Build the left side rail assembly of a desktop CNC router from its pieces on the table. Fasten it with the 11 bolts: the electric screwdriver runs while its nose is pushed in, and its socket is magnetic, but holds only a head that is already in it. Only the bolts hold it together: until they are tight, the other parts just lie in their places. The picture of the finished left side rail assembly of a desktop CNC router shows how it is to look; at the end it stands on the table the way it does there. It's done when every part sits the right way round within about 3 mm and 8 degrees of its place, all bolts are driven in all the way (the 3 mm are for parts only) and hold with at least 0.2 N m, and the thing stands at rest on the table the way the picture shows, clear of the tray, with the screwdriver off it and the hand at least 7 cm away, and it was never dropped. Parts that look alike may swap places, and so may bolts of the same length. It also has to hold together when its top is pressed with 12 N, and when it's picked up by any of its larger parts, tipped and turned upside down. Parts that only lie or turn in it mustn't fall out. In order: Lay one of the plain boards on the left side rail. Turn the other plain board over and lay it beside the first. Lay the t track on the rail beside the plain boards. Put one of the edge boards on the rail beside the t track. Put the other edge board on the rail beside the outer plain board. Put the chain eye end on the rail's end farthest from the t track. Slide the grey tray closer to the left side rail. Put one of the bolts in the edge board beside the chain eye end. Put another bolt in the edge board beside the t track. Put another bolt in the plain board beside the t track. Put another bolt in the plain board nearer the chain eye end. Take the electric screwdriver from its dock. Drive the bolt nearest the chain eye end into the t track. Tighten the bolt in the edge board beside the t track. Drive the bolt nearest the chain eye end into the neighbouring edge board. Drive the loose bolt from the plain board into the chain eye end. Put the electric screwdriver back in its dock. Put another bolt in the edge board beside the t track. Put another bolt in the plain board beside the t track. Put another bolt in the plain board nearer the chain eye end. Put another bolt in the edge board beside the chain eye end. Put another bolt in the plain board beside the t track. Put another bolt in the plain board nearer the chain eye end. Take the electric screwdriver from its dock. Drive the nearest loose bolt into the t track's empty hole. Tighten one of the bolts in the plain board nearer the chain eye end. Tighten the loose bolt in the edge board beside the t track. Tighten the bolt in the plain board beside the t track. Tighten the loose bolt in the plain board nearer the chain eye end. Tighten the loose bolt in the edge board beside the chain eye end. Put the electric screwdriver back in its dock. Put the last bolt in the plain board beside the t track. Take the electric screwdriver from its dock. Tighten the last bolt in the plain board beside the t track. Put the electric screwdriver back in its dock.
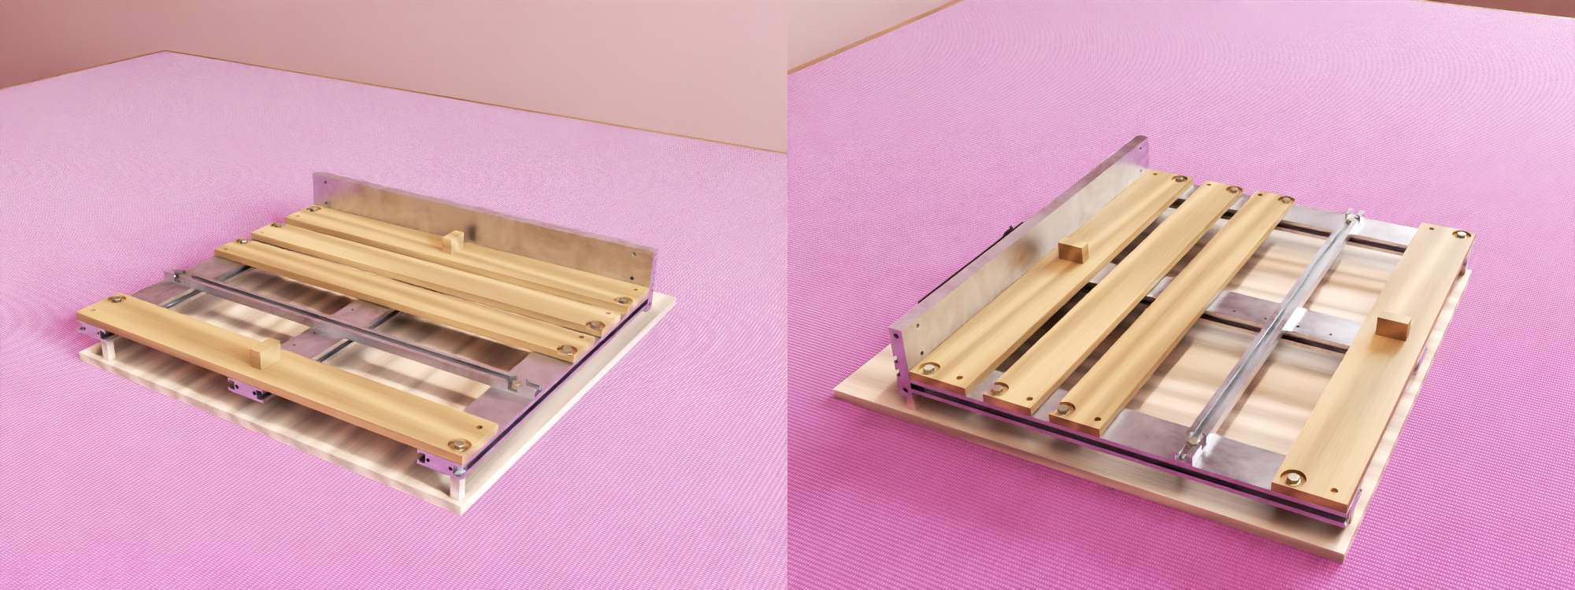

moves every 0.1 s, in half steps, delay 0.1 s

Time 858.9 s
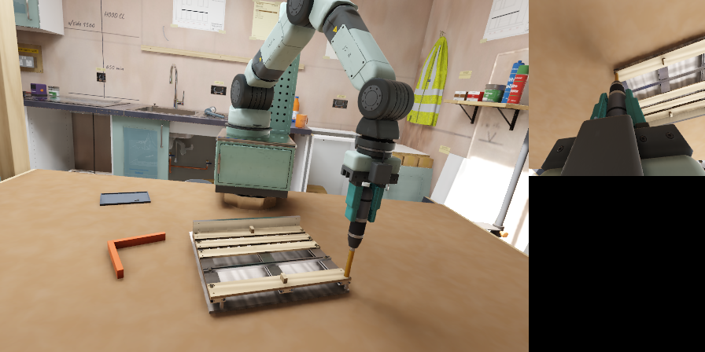C516 R554558391499600500402499482031e522450448

hold
R500510500
hold
hold
R501510502
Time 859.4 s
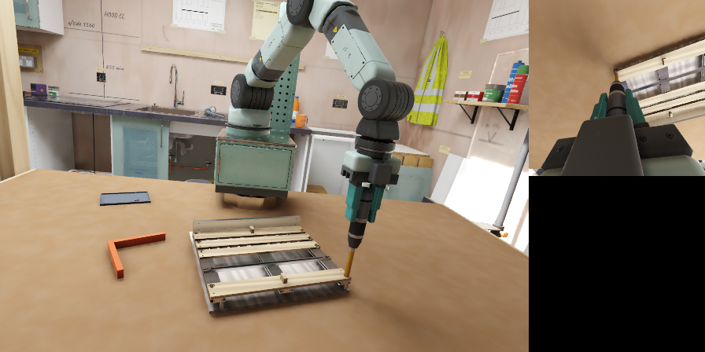C516 R554558391499600500402499482031e522450448

hold
hold
R501510502499502498500
hold
hold
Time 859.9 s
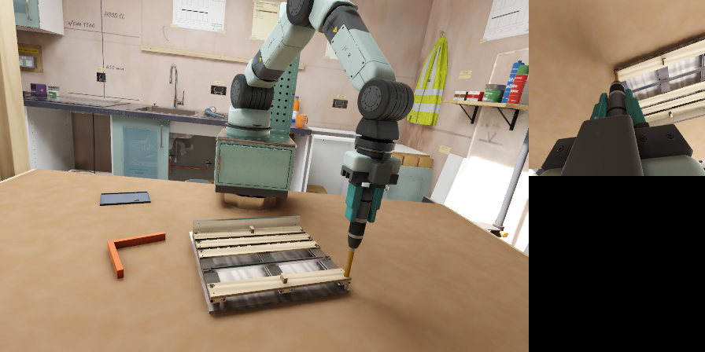C516 R554558391499600500402499482031e522450448

hold
hold
hold
R500508500
R500502500
R501496502
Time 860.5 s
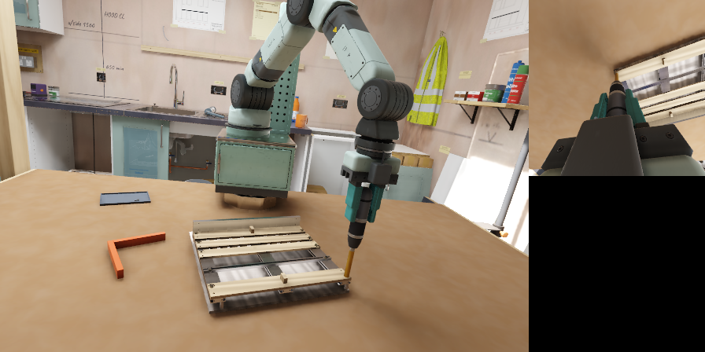C516 R554558391499600500402499483031e522450448

R501492502
R502492501
R502486499
R502484499
R500492500
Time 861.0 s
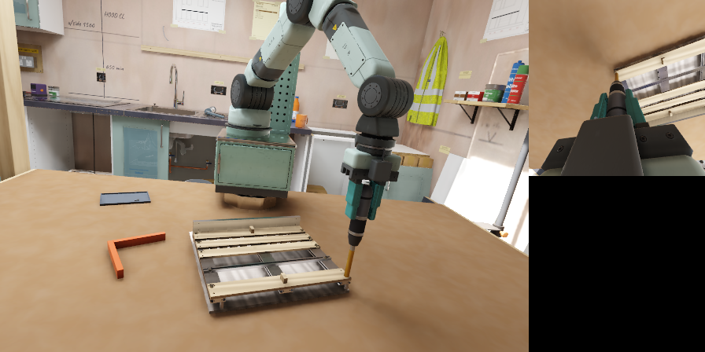C516 R554556391499600499402499483031e522449449

hold
R500500500
hold
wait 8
R495492512
R487484527
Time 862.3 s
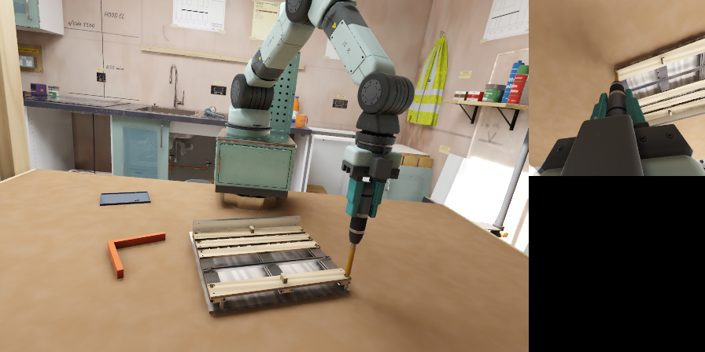C516 R554556391500600500402500483031e522449449

R480482550
R475484568
R471488584
R468490585
R470494578
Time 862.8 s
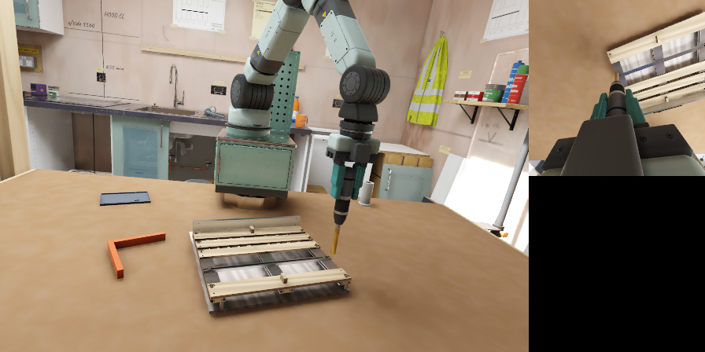C516 R547552408500600499402500482031e518438458

R477498561502500501500
R482502545
R488504529
R494504514
hold
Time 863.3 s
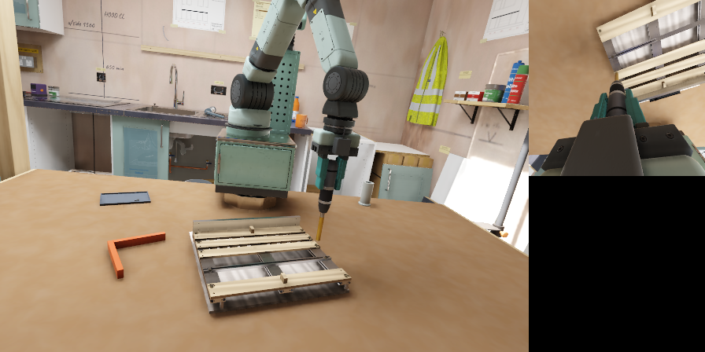C516 R542553421500600500402500482031e515431465

hold
hold
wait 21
R500502500
R501508498
R503508497
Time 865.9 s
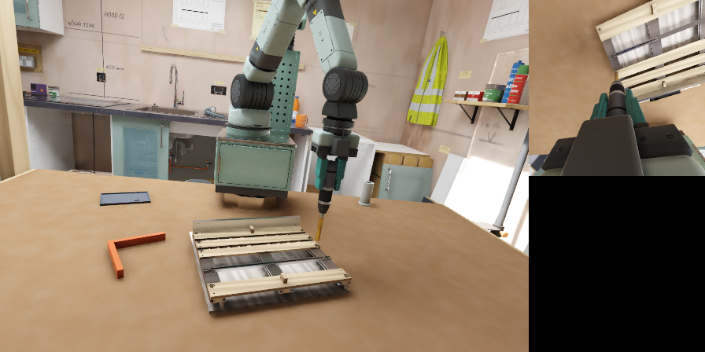C516 R542553421500600500402500482031e515431465

hold
R500496500
R500498500
hold
R500502500
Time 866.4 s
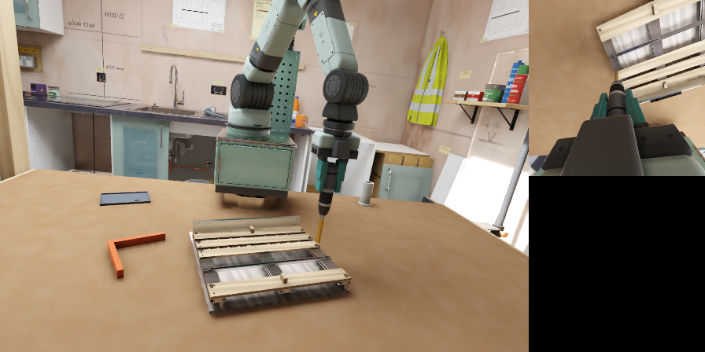C516 R543554421500600500402500482031e516432465

hold
hold
R500500500
hold
hold
hold
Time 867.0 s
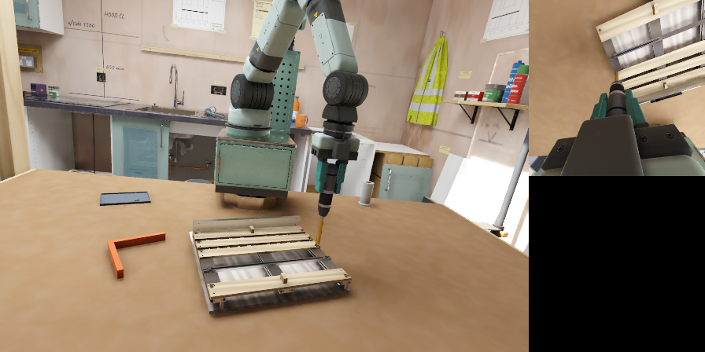C516 R543555421500600500402500482031e516432464

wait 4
R501500502
R502500501
R504500501
R504500499
R501500498
R499500496
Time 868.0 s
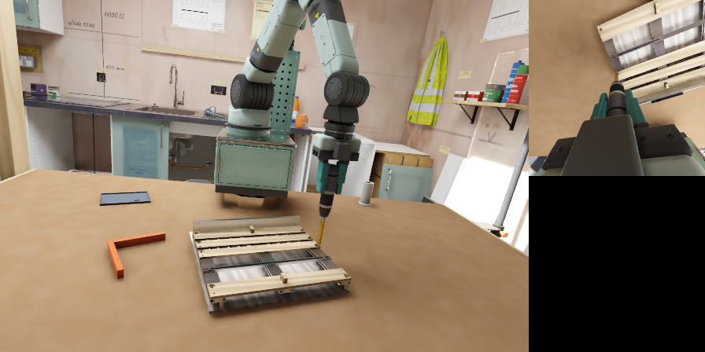C516 R543555421500600500402500482031e517433464

hold
R498500499
R496500499
R496500499
R496500501
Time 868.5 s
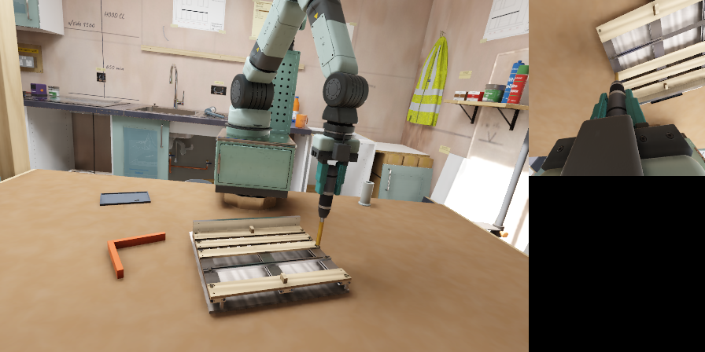C516 R543555420500600500402500482031e516433464

R497500503
R497502505
R499500504
R501500504
R503500503
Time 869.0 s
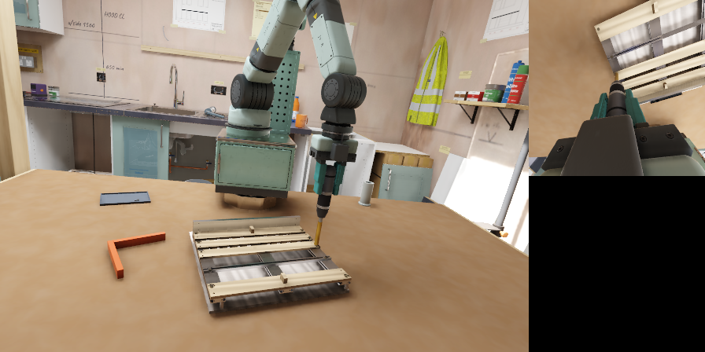C516 R542556421499600500402500482031e516433464

R503500503
R503502503
R504500501
R506502500
R503500497
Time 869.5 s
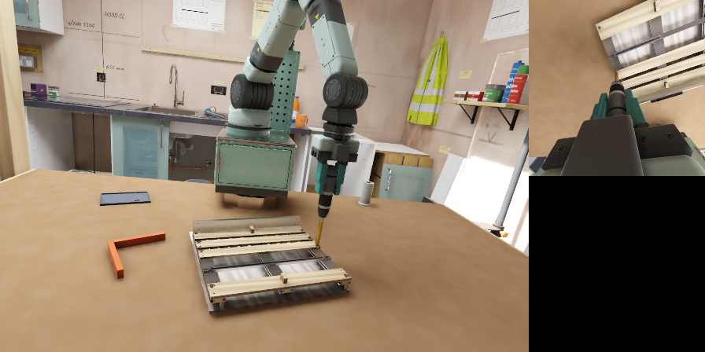C516 R543556422499600500402499482031e517433464

R503500497
R503502495
R501500496
hold
R498500501
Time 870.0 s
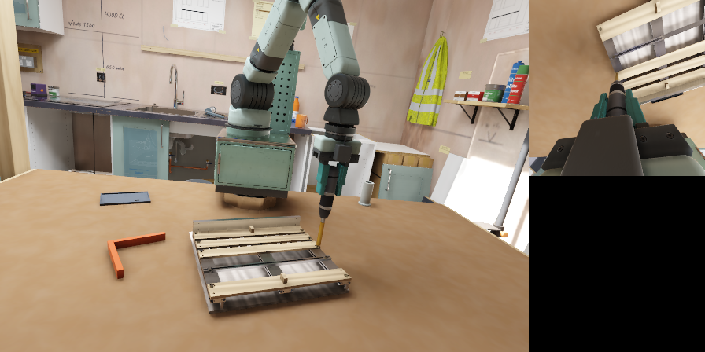C516 R544556421499600500402499482031e517433464

R498500501
R496500501
R496502499
R494502500
hold
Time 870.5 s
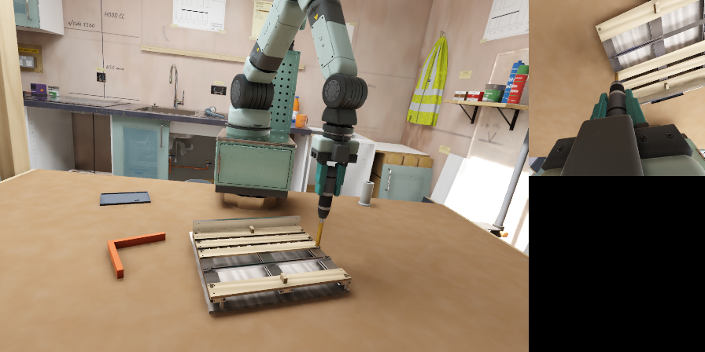C516 R543556421500600500402500482031e516433463

hold
R500500500
R502500501
hold
hold
hold
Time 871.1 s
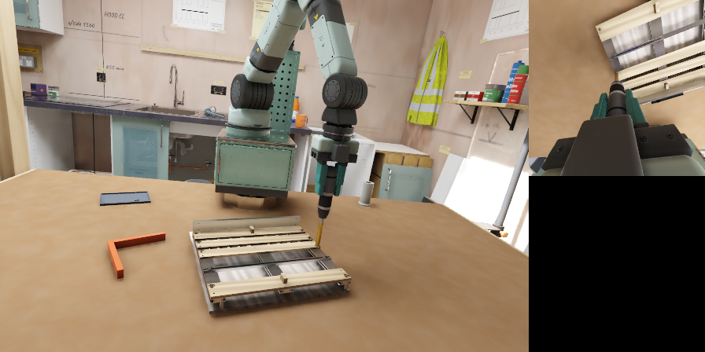C516 R543556421499600500402499482031e517433464

hold
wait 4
R500502500
R499504498
R499506498
R499508498
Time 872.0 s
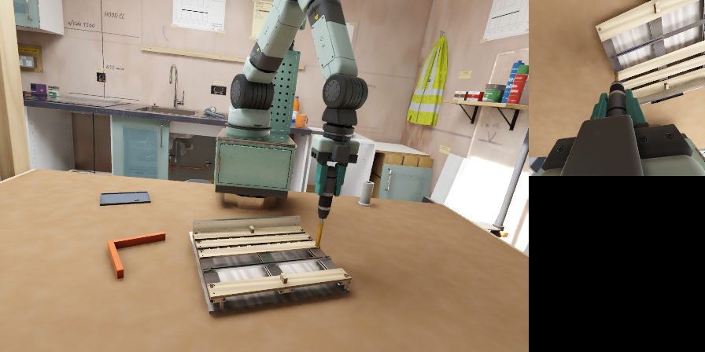C516 R543556421500600500402500482031e517433463

hold
R500506500
hold
R500508500
hold
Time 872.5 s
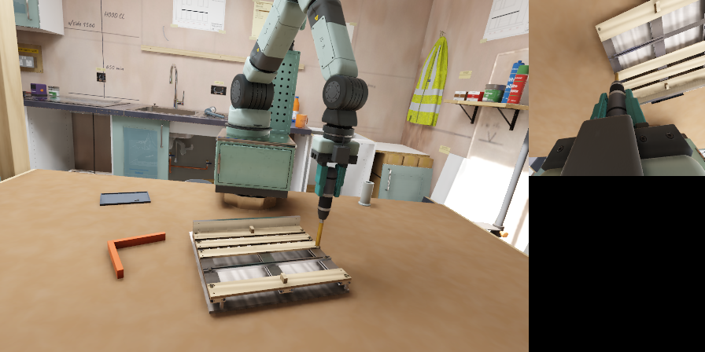C516 R543557421500600501402500482031e517434463

hold
R500508500
hold
hold
hold
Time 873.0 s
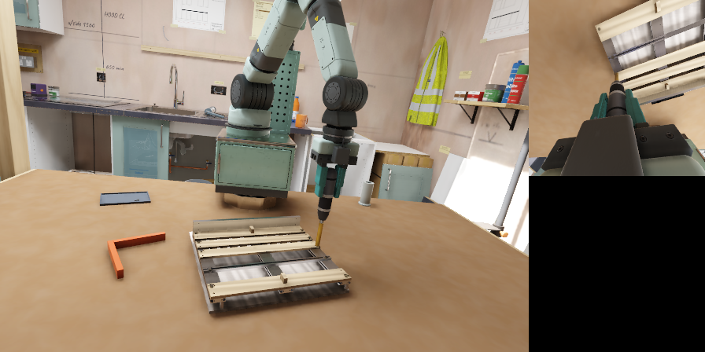C516 R543557421499600501402500482031e517434463

R500508500
hold
hold
hold
R500508500
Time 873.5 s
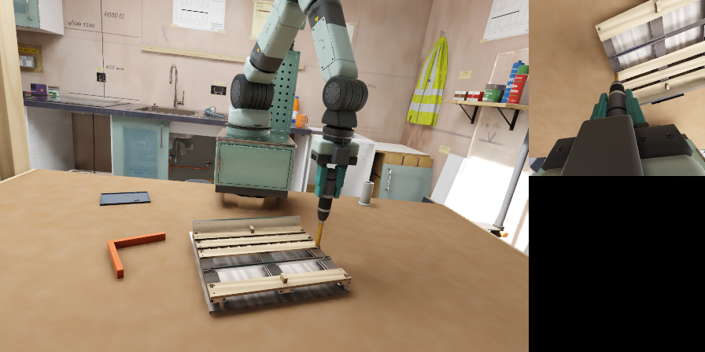C516 R543557421499600501402500482031e517434462

hold
hold
R500508500
hold
hold
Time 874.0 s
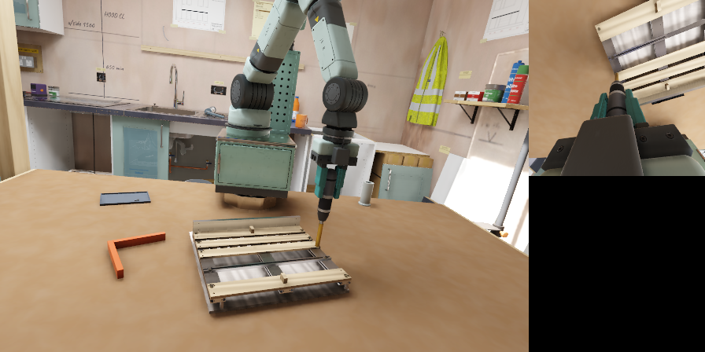C516 R543558421499600501402500482031e517434462

hold
R500508500
hold
hold
hold
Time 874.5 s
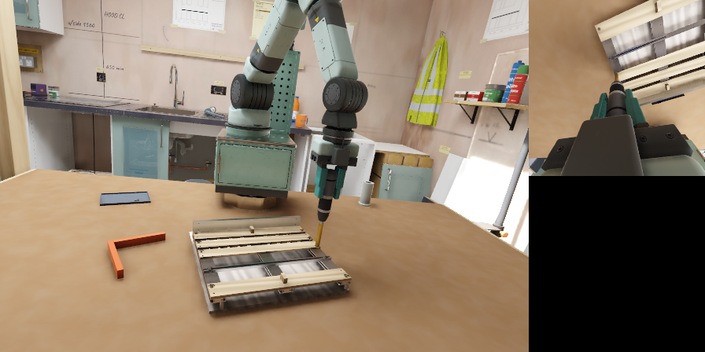C516 R543558421499600501402499482031e517434462

R500508500
hold
hold
hold
R500508500
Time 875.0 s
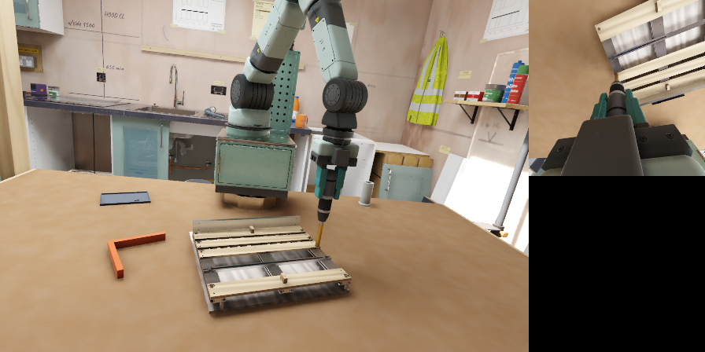C516 R543558421499600501402500482031e517434462

hold
hold
hold
hold
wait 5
R500502500
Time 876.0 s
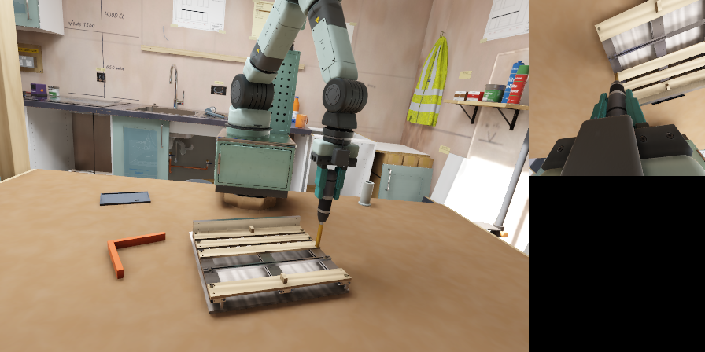C516 R543558421499600501402499482031e517434462

R500496500
R500494500
R500492500
R500488500
R499486498
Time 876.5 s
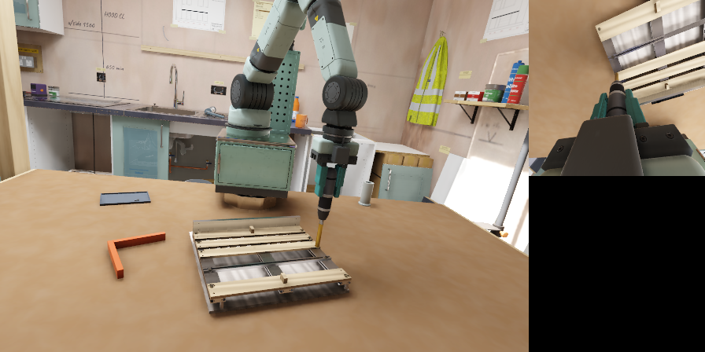C516 R543557421500600500402500482031e517434463

hold
R500494500
hold
hold
hold
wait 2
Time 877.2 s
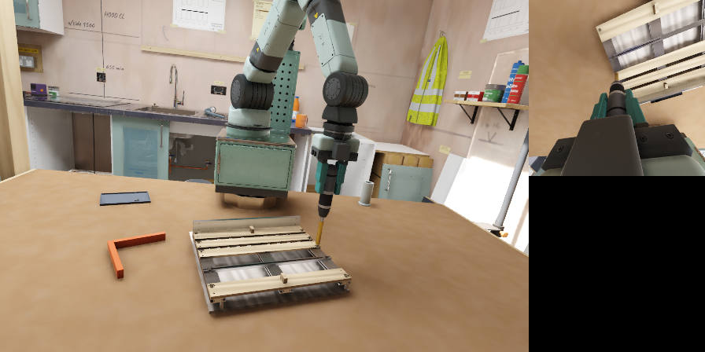C516 R543555421500600500402500482031e516433464

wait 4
R498490507
R495482518
R489480531
R483482541498500499500
R485492538
R490504528
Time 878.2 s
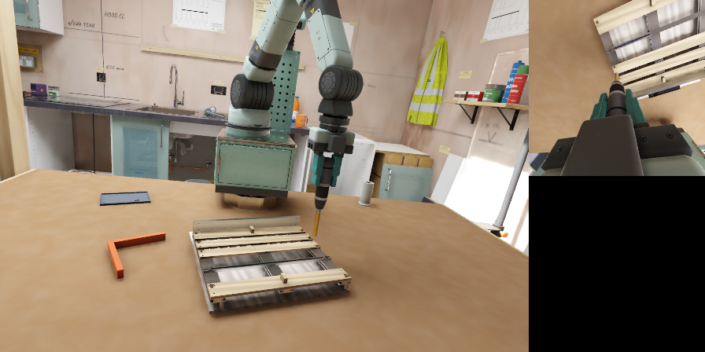C516 R540552427500600499402500482031e514428469

R494506514
hold
hold
hold
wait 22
R501504502
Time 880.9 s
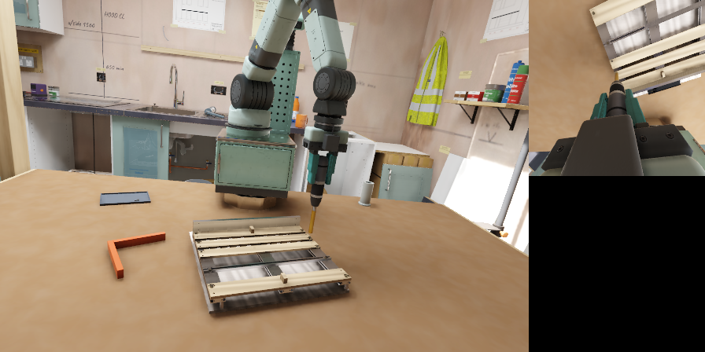C516 R539553430500600499402500482031e513427471

R501510504
hold
R500498500
hold
R500500500
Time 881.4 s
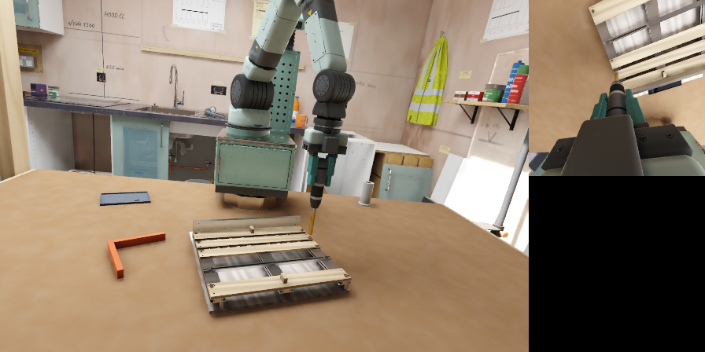C516 R539554431500600499402500482031e514428470

hold
hold
hold
R502500499
hold
R500500500
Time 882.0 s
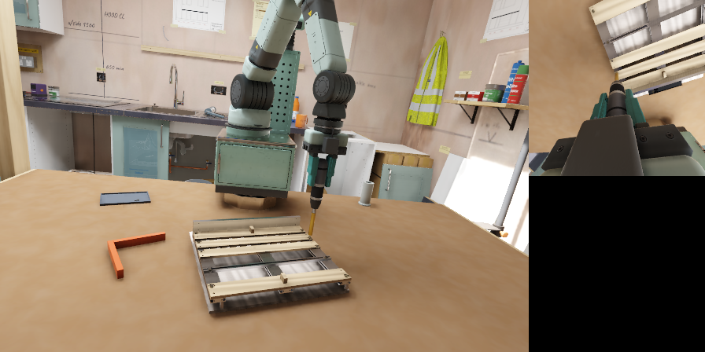C516 R539554431500600499402500482031e514428470

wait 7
R502500499
hold
R503500497
R501500496
hold
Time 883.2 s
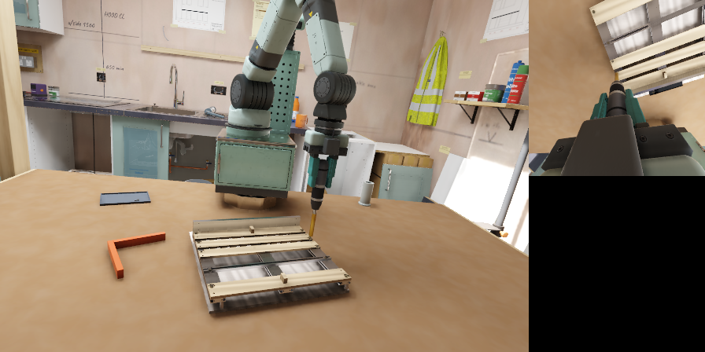C516 R540555430500600499402500482031e514428470

R498500499
R497500497
R496500499
R496500501
R496500501
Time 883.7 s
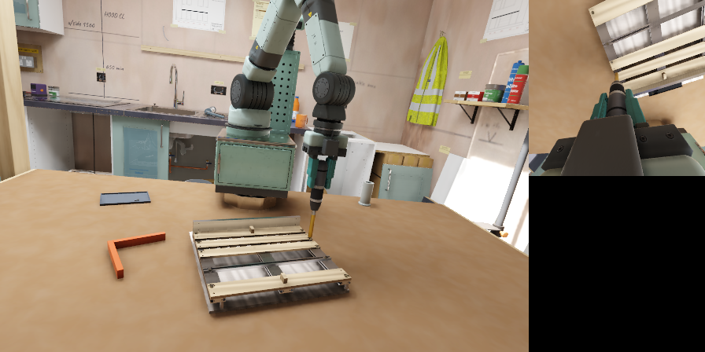C516 R539555430500600499402500482031e514429469

R497500503
R497500505
hold
R501500504
hold
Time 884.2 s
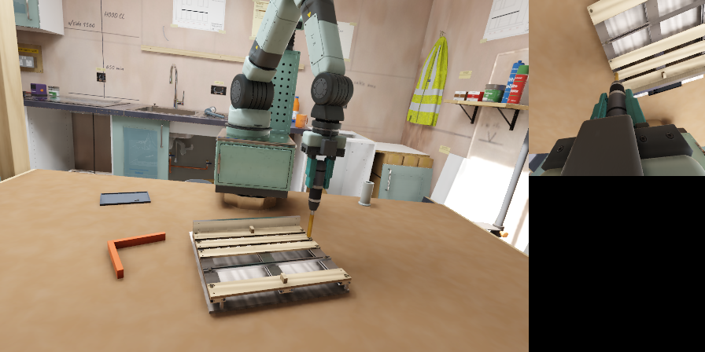C516 R538556431500600499402500482031e514429469

R503500503
R503500503
R504500501
R504502501
R504502499
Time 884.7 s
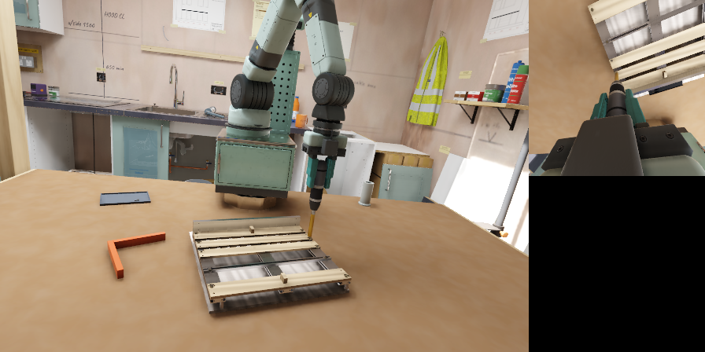C516 R539556431500600499402500482031e515428470

R503500497
hold
R501500496
hold
R498500499
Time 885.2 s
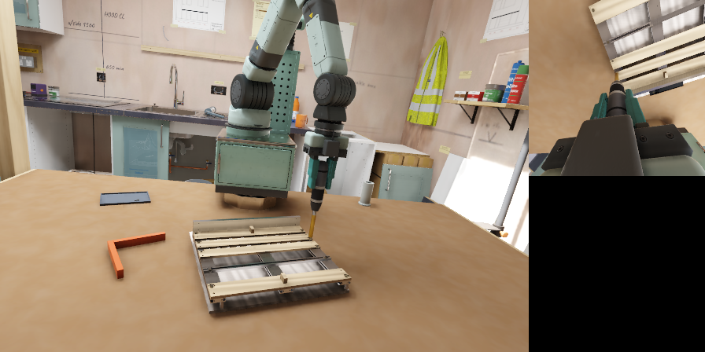C516 R540556431500600500402500482031e515429469

hold
R496500501
R496500501
R496500499
hold
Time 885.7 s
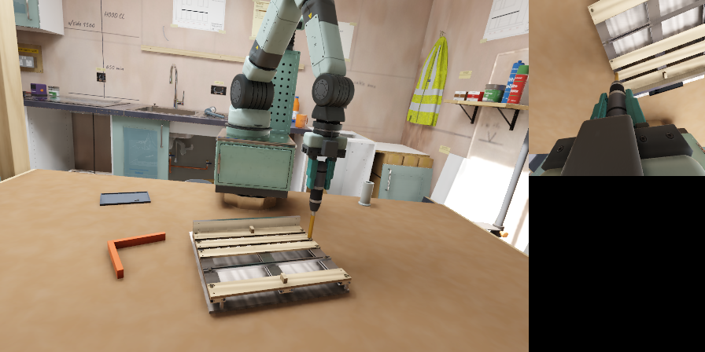C516 R539556431500600499402500482031e515429469

hold
R500500500
R502500499
hold
R500500500
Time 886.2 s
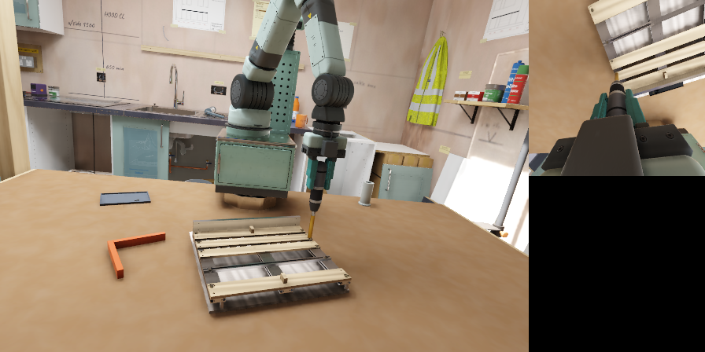C516 R539556431500600499402500482031e514429469

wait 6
R500502500
R500506500
hold
R500506500
hold
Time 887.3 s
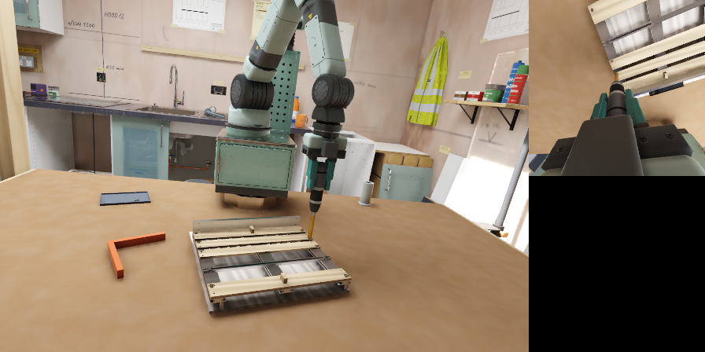C516 R539557431500600499402500482031e515429469

R500506500
hold
R500506500
R500508500
hold
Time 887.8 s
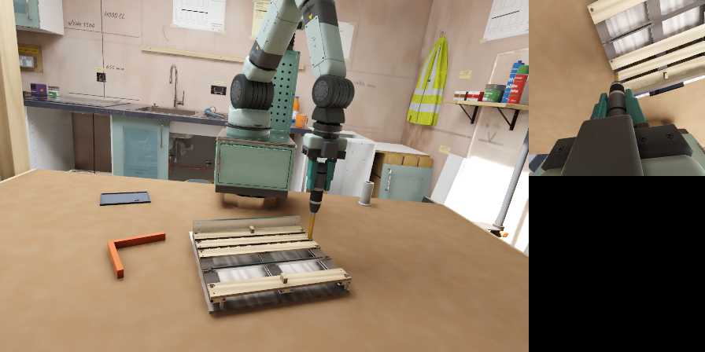C516 R539557431500600499402500482031e515429468

hold
hold
R500506500
hold
R500508500
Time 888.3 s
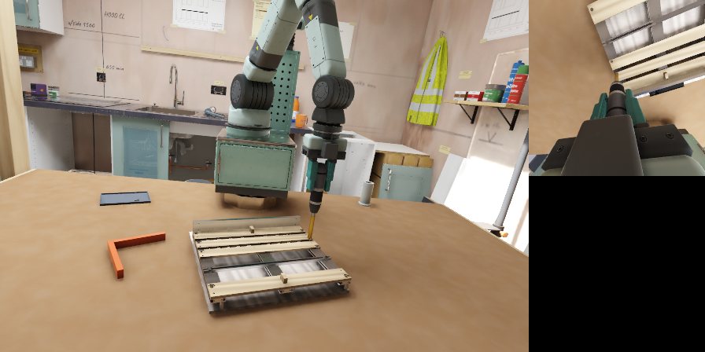C516 R539557431500600499402500482031e515430468

hold
hold
hold
hold
R500508500
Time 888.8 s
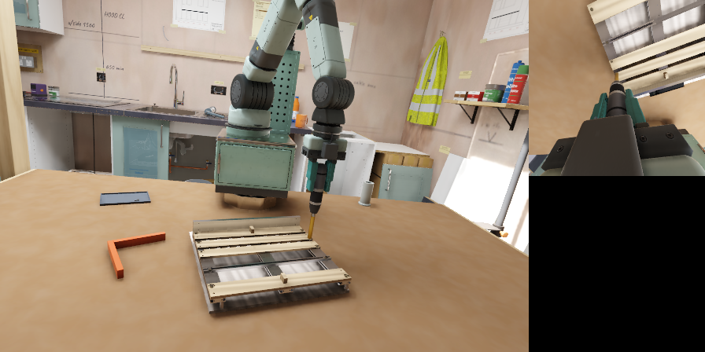C516 R539557431500600499402500482031e515430468

hold
hold
hold
hold
R500508500
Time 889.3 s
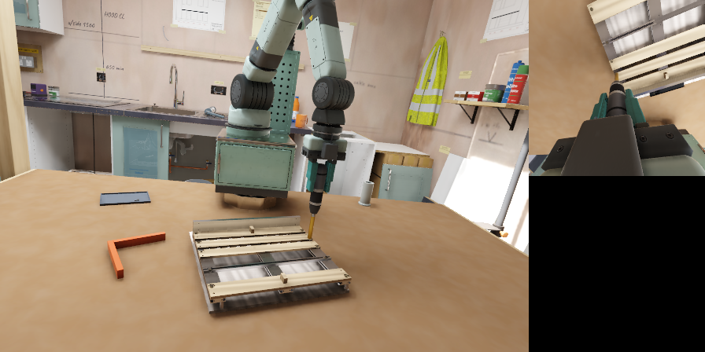C516 R539558431500600500402500482031e515430468

hold
hold
hold
R498508501
hold
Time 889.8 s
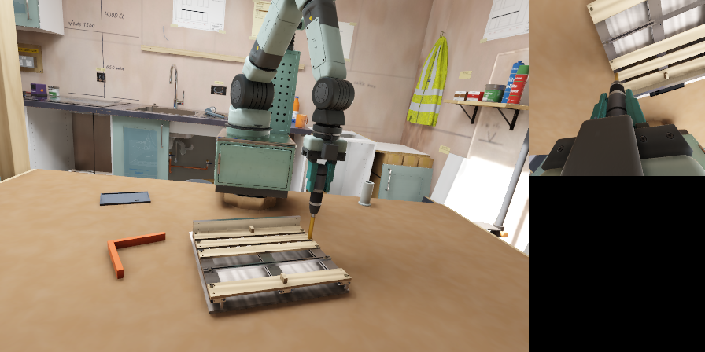C516 R539558431500600500402500482031e515430468

hold
hold
R500508500
hold
hold
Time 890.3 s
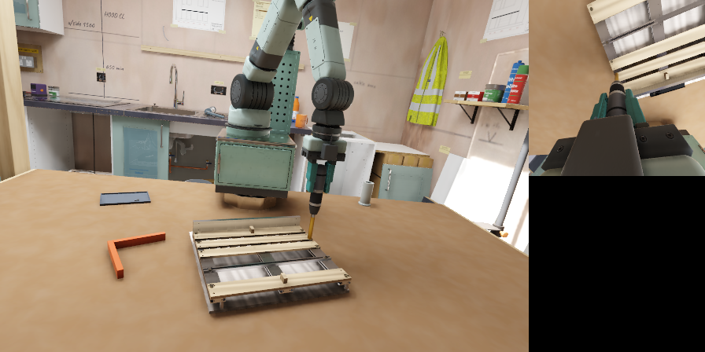C516 R539558431500600499402500482031e515430467

hold
hold
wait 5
R500504500
R500498500
R500494500
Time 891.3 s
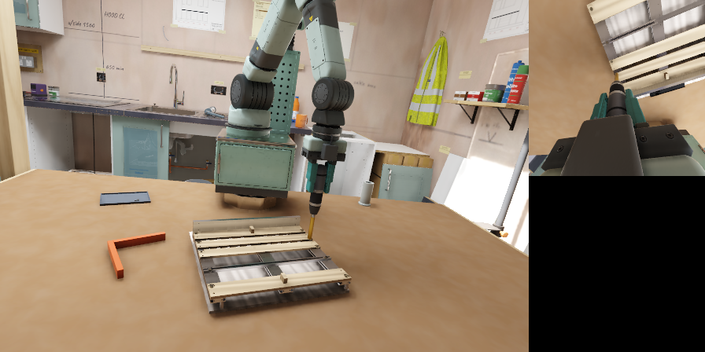C516 R539558431500600500402500482031e515430467

R500494500
R500490500
R500488500
R500490500
R500494500
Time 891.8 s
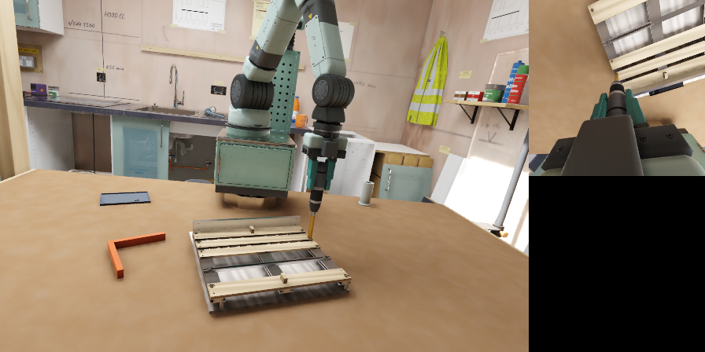C516 R539556431500600499402500482031e515429469

hold
hold
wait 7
R499496502
R495488512
R492480523
